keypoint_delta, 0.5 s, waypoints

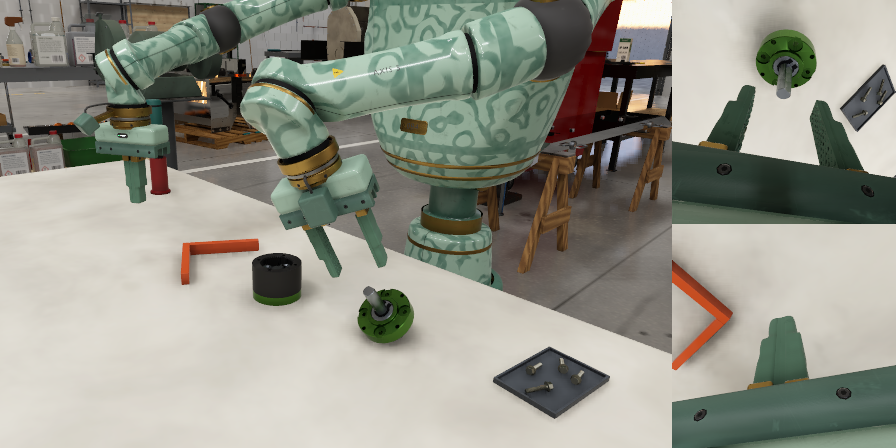R -334 264 888, 0 100 0, -96 0 26, 0. L 32 254 600, 41 91 11, 89 -37 -27, 50. Base. Camera 367, 1 33 94, 100 -3 0

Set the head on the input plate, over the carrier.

R501500500498500499498500499 L502508500500500500500500500 B500500500
